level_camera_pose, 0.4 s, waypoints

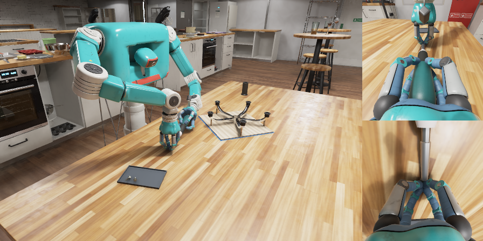R -47 498 838, -1 100 -1, 44 -1 -90, 4, tips 0 -8 121, 7 0 121, 0 9 121, -7 0 121. L 12 468 999, -31 19 -93, -72 -69 10, 24, tips 0 16 122, 15 0 122, 0 -22 122, -23 0 122. Base. Camera 512, 0 41 91, 100 0 0
R488625459499600499544499410004t500500500i500500500m500500500r500500500 L503617500469519407428431510024t500500500i500500500m500500500r500500500 B500500500

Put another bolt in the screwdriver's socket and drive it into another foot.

R489625460499600499544500410028t500486503i515500502m500510502r488500502 L504616503469519407428431510009t499483490i477496486m495533478r532497479
